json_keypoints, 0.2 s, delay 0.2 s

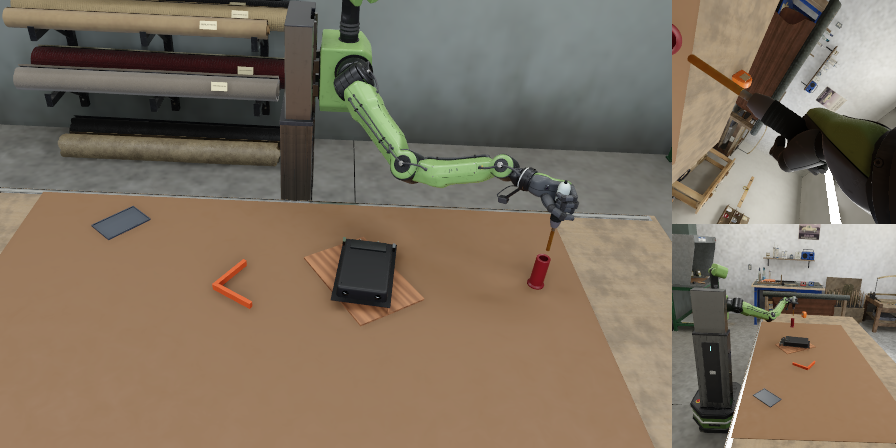R 616 -732 1051, 18 -98 -5, 98 18 -3, 0, tips 35 62 103, 20 36 68, 6 37 69, -9 33 63. Base. Camera -3 -2008 1953, 2 80 -60, 100 1 4
{"arm": {"points": [593.8, -614.1, 1056.5, 605.8, -733.8, 1051.0, 625.4, -730.1, 1050.5], "thumb": [34.9, 62.1, 103.2], "index": [19.9, 36.5, 68.2], "middle": [5.8, 36.6, 68.7], "ring": [-9.5, 32.9, 63.1]}, "base": [0.0, 0.0, 0.000]}

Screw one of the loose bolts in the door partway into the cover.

{"arm": {"points": [593.8, -612.8, 1061.7, 605.1, -732.5, 1056.0, 624.8, -728.9, 1055.4], "thumb": [34.5, 64.2, 102.0], "index": [20.3, 45.6, 58.6], "middle": [6.3, 44.8, 56.2], "ring": [-10.5, 40.9, 52.6]}}
